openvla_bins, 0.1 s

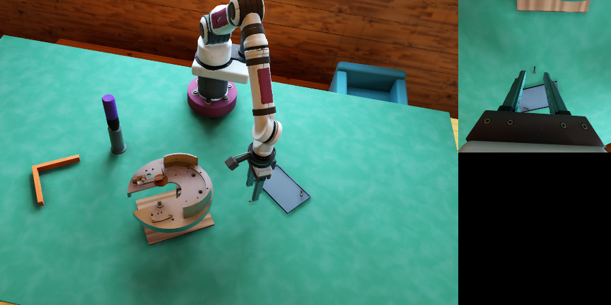R 65 103 1188, -9 63 77, -30 -75 59, 38. Camera 1042, 7 -63 -77

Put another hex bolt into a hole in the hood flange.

130 128 129 125 120 134 52
